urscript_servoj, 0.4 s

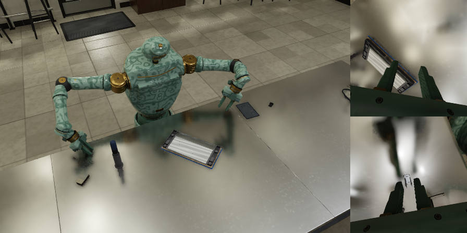R joints 84 111 -86 103 146 -72 118, 374 -519 21, 25 43 -87, -87 49 0, 21. L joints 92 70 -56 106 150 -111 45, 505 290 155, 0 -50 -86, 50 75 -44, 40. Torso joints 148. Base. Camera 1471 -445 1192, -67 29 -68, 41 91 -2
servoj([1.4687, 1.9365, -1.5000, 1.8052, 2.5541, -1.2642, 2.0595]) # right
rq_move(207) # right
servoj([1.6048, 1.2151, -0.9732, 1.8535, 2.6156, -1.9349, 0.7871]) # left
rq_move(161) # left
set_torso([0.148])
set_base([0.000, 0.000, 0.0000])

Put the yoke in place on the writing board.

servoj([1.4673, 1.9353, -1.5079, 1.8055, 2.5492, -1.2522, 2.0519]) # right
